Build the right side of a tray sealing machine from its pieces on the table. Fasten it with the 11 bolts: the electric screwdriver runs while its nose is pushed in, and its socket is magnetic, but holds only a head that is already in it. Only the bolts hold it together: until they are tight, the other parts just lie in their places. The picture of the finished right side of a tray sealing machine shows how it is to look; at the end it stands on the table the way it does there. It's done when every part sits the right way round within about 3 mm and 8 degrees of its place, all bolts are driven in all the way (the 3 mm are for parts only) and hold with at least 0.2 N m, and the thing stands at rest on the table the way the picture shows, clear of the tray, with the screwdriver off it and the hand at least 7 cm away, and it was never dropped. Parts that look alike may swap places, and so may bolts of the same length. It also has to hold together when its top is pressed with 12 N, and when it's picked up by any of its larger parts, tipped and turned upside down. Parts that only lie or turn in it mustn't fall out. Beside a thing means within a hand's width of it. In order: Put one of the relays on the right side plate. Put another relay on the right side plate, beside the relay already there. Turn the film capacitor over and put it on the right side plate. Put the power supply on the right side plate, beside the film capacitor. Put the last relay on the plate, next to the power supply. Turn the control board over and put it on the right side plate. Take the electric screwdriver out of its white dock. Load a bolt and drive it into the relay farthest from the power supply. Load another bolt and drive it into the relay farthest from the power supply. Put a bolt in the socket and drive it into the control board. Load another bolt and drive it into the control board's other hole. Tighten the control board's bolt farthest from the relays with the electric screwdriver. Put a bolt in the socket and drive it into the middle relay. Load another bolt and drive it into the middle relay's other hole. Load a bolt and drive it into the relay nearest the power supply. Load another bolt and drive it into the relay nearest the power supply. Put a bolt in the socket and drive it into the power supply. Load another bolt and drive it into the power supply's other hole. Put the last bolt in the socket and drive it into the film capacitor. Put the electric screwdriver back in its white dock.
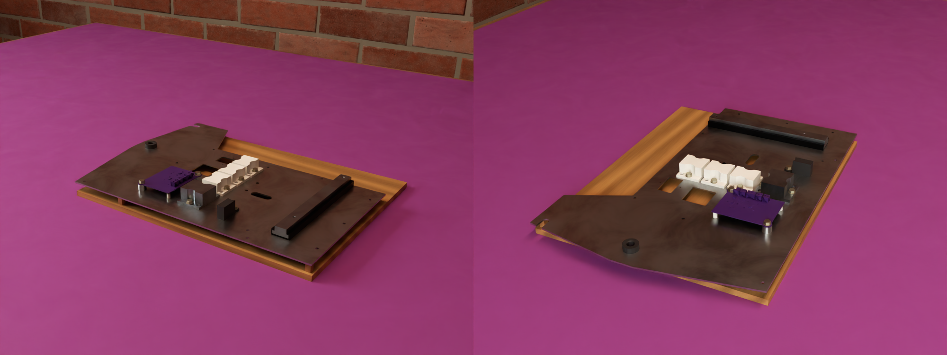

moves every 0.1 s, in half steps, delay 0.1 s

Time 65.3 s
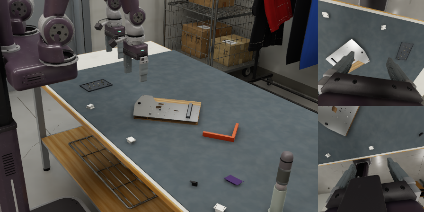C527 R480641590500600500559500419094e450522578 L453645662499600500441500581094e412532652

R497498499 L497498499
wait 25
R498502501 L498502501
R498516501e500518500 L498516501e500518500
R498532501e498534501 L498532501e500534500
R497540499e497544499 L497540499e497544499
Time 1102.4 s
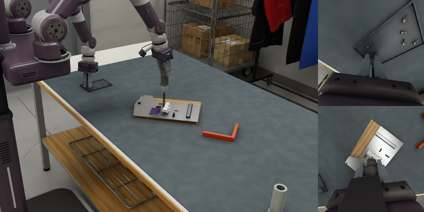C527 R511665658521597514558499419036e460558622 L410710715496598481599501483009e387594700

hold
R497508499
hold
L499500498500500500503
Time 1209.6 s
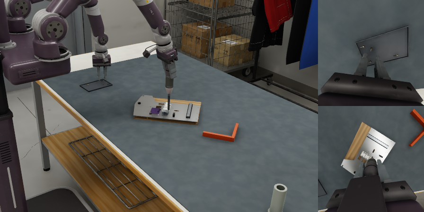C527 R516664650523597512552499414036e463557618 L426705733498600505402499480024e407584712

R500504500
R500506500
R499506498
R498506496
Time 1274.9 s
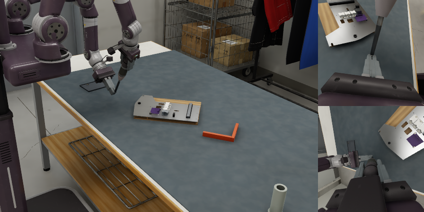C527 R466656658486585550567545442036e447546611 L449698672551567445427500431001e412591699

hold
hold
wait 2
L499498498500500500514
L499498498500500500508
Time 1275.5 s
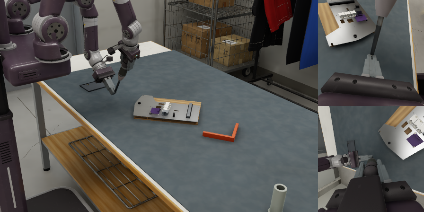C527 R466656658486585550567545442036e447546611 L449698672551567445427500431002e412591699

hold
hold
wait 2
R499492498
R502482495
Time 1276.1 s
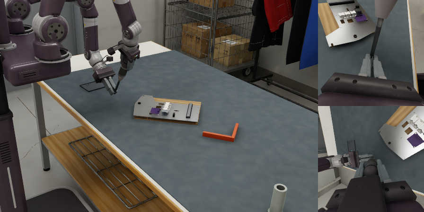C527 R466657658486585550567546442036e447546611 L450697671551567445427499431010e412590699

R505476491
R505478491
R504484494
R501490497
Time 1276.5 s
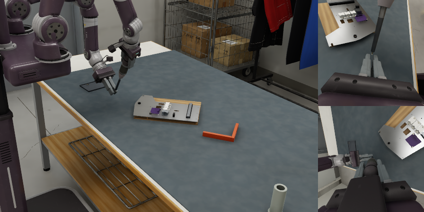C527 R467653657486585550567546442036e446543609 L449697671551567445427499431009e412591699

hold
hold
hold
hold
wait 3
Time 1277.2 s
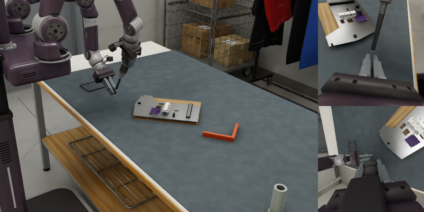C527 R467652657486585550567546442036e446543609 L449698671551567445427499431009e412590699

hold
hold
hold
hold
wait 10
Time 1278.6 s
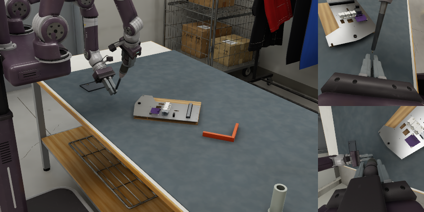C527 R467652657486585550567546442036e446543609 L449698671551567445427499431009e412590699

hold
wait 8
L499500498500500500503
hold
L497498499500500500508
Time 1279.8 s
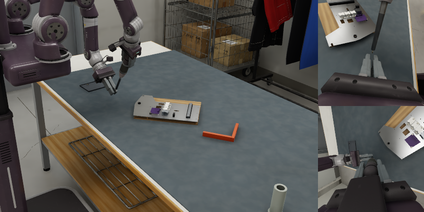C527 R467652657486585550567546442036e446543609 L450698671551567445427499431012e412591699

L491490509
L481482520501500497504
R506490495 L477482531508508494500
R520484491 L477486537520520491500
